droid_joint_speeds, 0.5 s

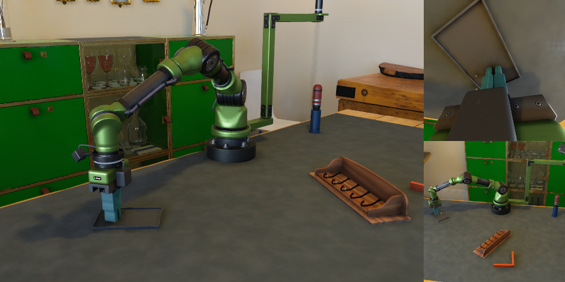R joints 59 59 -30 65 9 74 -141, 148 -532 16, 0 0 -100, 50 -86 0, 6. Camera 920 -933 443, -71 65 -29, 68 74 0

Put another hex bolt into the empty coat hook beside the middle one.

[0.07, -0.03, 0.14, 0.00, -0.13, -0.04, 0.08, 0.77]
